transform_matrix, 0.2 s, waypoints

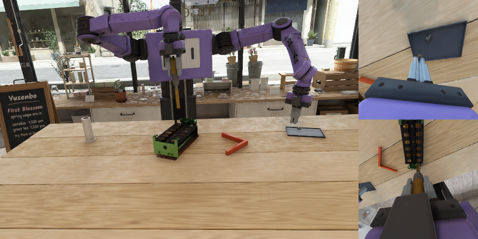R 397 -67 302, 2 4 -100, -44 -90 -4, 30. L 475 435 64, -2 -10 -99, 73 68 -8, 4. Base. Camera 1412 -186 475, -93 12 -35, 14 99 -6
right matrix: 0.898 -0.440 0.017 0.397 -0.440 -0.897 0.038 -0.067 -0.002 -0.042 -0.999 0.302; gripper: 0.030
left matrix: -0.687 0.726 -0.020 0.475 0.724 0.682 -0.101 0.435 -0.060 -0.084 -0.995 0.064; gripper: 0.004
base: 0.000 0.000 0.000

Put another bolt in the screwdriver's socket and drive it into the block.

right matrix: 0.910 -0.408 0.067 0.411 -0.413 -0.904 0.111 -0.061 0.015 -0.128 -0.992 0.314; gripper: 0.000
left matrix: -0.878 0.474 -0.067 0.480 0.475 0.849 -0.232 0.375 -0.053 -0.235 -0.970 0.081; gripper: 0.000
